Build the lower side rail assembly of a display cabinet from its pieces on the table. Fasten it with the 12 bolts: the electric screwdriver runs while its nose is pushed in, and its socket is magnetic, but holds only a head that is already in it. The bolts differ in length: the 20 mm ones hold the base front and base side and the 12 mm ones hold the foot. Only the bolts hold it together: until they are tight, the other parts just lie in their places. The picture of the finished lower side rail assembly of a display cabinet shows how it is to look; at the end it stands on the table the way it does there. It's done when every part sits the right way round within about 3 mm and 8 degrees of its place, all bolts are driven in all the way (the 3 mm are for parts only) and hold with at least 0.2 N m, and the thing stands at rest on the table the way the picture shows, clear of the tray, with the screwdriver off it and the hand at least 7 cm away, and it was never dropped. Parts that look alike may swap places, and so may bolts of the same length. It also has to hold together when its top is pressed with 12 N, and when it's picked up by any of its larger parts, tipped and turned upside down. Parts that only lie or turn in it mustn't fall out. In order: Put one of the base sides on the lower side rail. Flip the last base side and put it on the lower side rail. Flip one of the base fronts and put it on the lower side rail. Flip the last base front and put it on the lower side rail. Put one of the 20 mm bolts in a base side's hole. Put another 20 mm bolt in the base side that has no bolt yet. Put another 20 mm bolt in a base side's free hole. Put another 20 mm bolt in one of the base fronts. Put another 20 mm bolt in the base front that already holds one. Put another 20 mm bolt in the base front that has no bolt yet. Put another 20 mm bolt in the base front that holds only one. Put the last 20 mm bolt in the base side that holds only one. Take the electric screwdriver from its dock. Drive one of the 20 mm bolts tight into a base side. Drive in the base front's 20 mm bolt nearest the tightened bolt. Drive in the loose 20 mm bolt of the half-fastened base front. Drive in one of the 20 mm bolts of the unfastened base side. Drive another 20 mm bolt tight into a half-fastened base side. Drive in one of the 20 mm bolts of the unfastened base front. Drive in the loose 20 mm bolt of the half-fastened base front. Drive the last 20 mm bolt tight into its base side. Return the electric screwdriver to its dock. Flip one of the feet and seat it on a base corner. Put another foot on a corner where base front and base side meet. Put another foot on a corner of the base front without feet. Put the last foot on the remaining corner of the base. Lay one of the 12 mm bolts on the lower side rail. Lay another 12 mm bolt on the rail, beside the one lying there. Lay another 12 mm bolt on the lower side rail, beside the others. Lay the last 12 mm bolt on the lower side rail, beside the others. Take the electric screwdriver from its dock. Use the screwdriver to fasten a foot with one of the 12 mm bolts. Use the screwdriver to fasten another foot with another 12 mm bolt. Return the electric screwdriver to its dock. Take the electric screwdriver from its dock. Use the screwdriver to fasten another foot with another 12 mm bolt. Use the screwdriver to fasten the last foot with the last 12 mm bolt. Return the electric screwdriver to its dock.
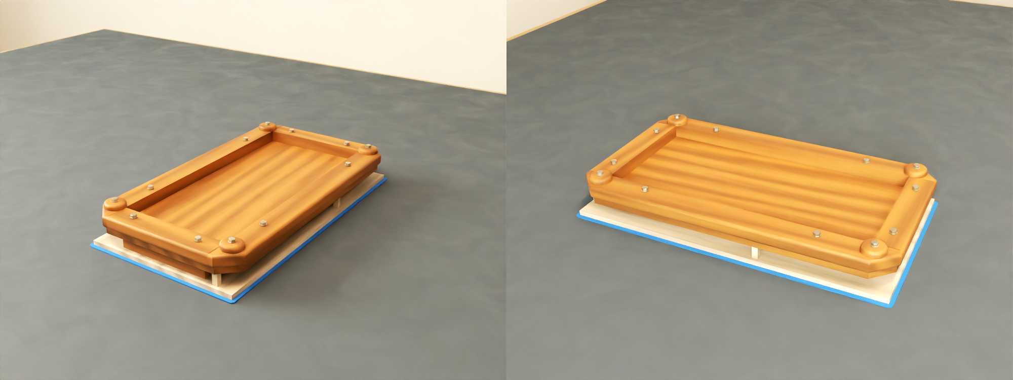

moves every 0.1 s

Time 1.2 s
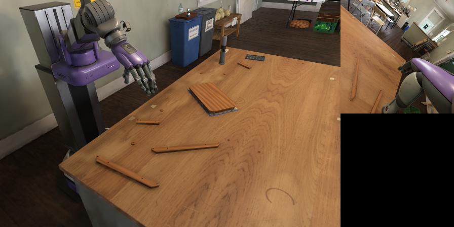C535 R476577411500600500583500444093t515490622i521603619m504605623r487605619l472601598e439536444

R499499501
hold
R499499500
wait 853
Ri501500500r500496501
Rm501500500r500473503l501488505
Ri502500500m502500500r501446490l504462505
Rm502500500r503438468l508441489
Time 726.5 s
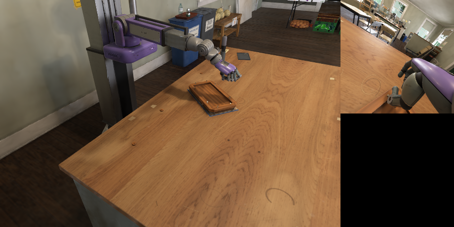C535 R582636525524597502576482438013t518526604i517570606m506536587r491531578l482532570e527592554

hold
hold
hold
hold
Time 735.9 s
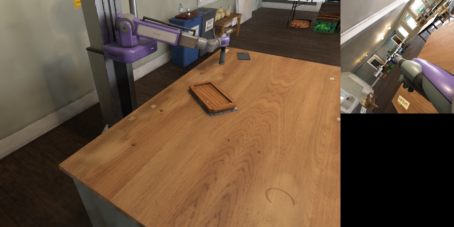C535 R599620679507503600600500493000t563596579i521541581m505540584r489539584l470554589e543615632

Ri500499497m500499497l501497498
Ri500498496m500498495r500498496
Rt501500500i500499496m500499495l500498499
Ri500499496m500499495r500498496l500498499
Ri500499496m500499495l500498499
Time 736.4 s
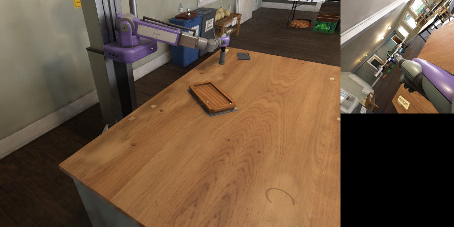C535 R599620679507503600600500493000t564596579i521540579m505539581r489539582l471551587e543615632

Ri500499496r500499496l500498499
Ri500499496m500499495l500498499
Ri500499496l500498499
Ri500499496r500499496l500498498
R498499498500500500500m500499495
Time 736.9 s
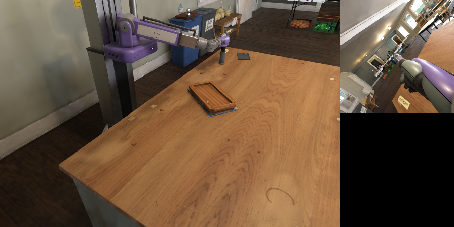C535 R599620679507503600600500493000t565596579i521539577m505539580r489538581l471549586e544615632

Ri500499496
hold
Ri500499496r500499496l500499498
Rm500499495
hold
Ri500499496l500498498
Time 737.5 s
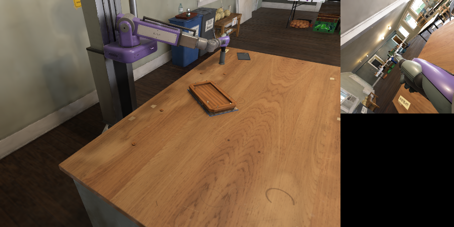C535 R599619679506502600600500494000t565596579i521539577m505538579r489538580l471548584e544616632

hold
Rr500499496
Ri501499496
Rm500499495r500499496
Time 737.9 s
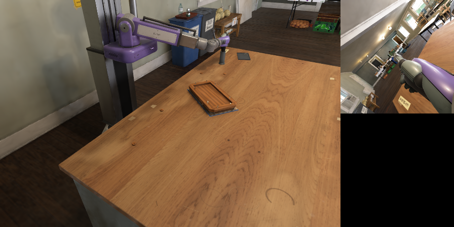C535 R599619679506502600600499494000t565596579i522538576m505538579r489538580l471548584e544616632

hold
Ri500499496
Rr500499496
Ri500499495
hold
Rm500499495r500499496
hold
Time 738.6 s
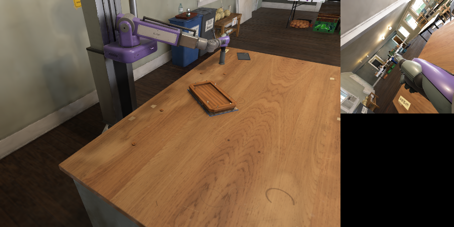C535 R599619679506502600600499494000t564596579i522538575m505537578r489537579l472547584e544616632

hold
hold
Rr500499496
hold
hold
hold
hold
hold
hold
hold
hold
hold
hold
hold
hold
Rm500499495
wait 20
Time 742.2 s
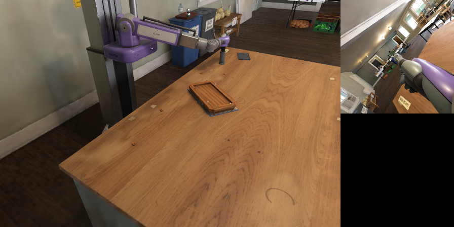C535 R599619679506502600600499494000t564596579i522538575m505537578r489537579l472547584e544616632

hold
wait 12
R499494497
R499486497
R498472497m500499495r500499496
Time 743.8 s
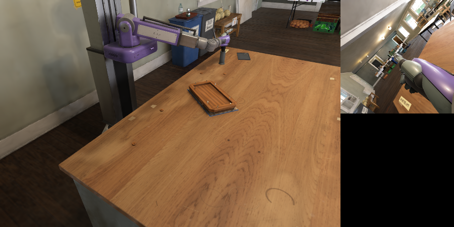C535 R599617679506501600600500494000t564596579i522537575m505536577r489536578l471547583e544614632

R498458498m500499495r500499496l500499498
R498449498m500499495r500499496
R497446496l501499498
R491456486m500500494r500499496
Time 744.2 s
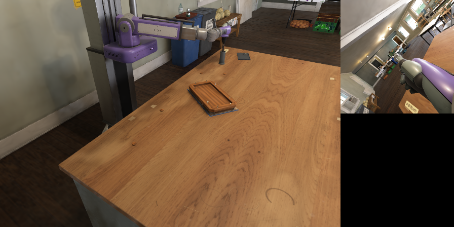C535 R599599678506502600600500494000t564596579i522537575m505535577r489535577l471546582e542598631

R481475469499501500500i500499495
R474491456r500499496l500499498
R471497453m501500494r500499496
R470499452l500499498
